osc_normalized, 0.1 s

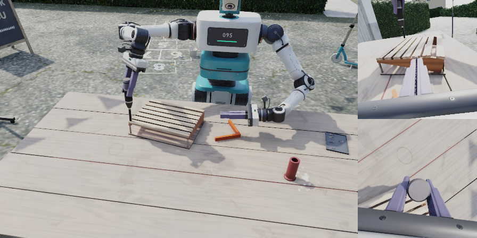R 518 -431 236, 25 -25 -94, -70 -72 0, 36. L 434 11 100, 0 -99 -11, -100 0 0, 2. Base. Camera 1634 -20 875, -82 -13 -56, -15 99 0

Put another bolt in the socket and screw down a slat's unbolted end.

[0.001, 0.002, 0.019, -0.004, 0.001, 0.017, 0.68, 0.000, 0.000, 0.000, 0.000, 0.000, 0.000, 0.99, 0.000, 0.000, 0.000]
